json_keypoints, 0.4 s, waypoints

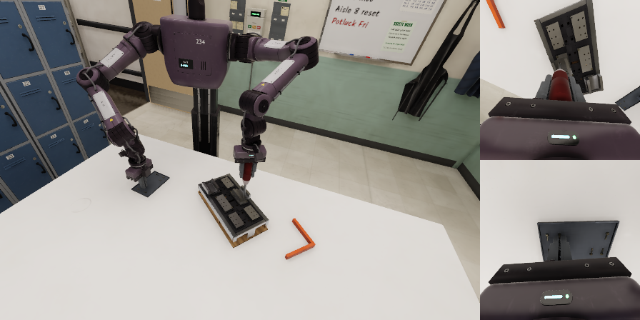R 452 -171 15, 0 0 -100, -96 29 0, 2. L 503 290 203, 1 0 -100, 24 -97 0, 33. Base. Camera 1137 272 753, -79 -2 -61, -9 99 9
{"right": {"points": [451.9, -170.6, 135.0, 462.4, -173.7, 15.0, 441.6, -167.5, 15.0]}, "left": {"points": [502.5, 290.0, 323.3, 509.6, 264.6, 203.3, 496.8, 316.0, 203.3]}, "base": [0.0, 0.0, 0.000]}

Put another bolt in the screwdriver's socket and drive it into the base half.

{"right": {"points": [451.9, -170.7, 134.5, 461.8, -173.7, 14.6, 442.6, -167.9, 14.5]}, "left": {"points": [501.6, 291.3, 323.1, 507.6, 270.5, 203.1, 497.1, 312.6, 203.1]}, "base": [-0.1, -0.2, 0.000]}
